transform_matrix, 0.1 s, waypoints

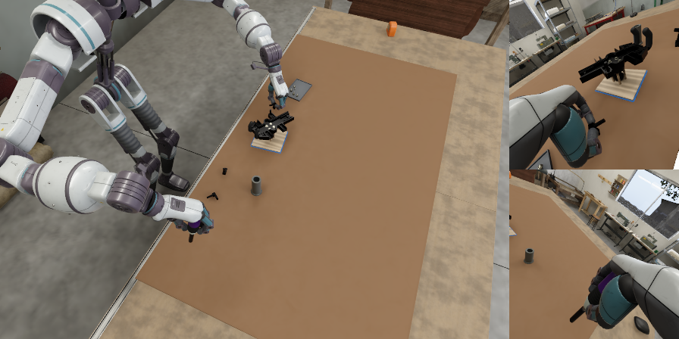R 719 -559 1093, 1 0 -100, 91 42 1, 25, tips 22 37 152, 33 83 154, 9 83 153. L 634 308 794, -10 -9 -99, -88 48 4, 0, tips 25 -44 133, 27 -73 135, 9 -56 79. Base. Camera 1092 -922 2033, -25 54 -80, 91 42 0
right matrix: -0.425 0.905 0.006 0.719 0.905 0.425 0.004 -0.559 0.001 0.007 -1.000 1.093; gripper: 0.025; thumb: 0.022 0.037 0.152; index: 0.033 0.083 0.154; middle: 0.009 0.083 0.153
left matrix: -0.468 -0.879 -0.095 0.634 -0.876 0.475 -0.086 0.308 0.121 0.043 -0.992 0.794; gripper: 0.000; thumb: 0.025 -0.044 0.133; index: 0.027 -0.073 0.135; middle: 0.009 -0.056 0.079
base: 0.000 0.000 0.000

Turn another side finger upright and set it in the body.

right matrix: -0.424 0.905 0.010 0.719 0.905 0.424 0.002 -0.559 -0.002 0.009 -1.000 1.094; gripper: 0.011; thumb: 0.024 0.059 0.145; index: 0.032 0.072 0.151; middle: 0.008 0.070 0.148
left matrix: -0.496 -0.847 -0.190 0.633 -0.828 0.527 -0.193 0.306 0.263 0.061 -0.963 0.793; thumb: 0.025 -0.048 0.131; index: 0.028 -0.069 0.132; middle: 0.009 -0.055 0.079
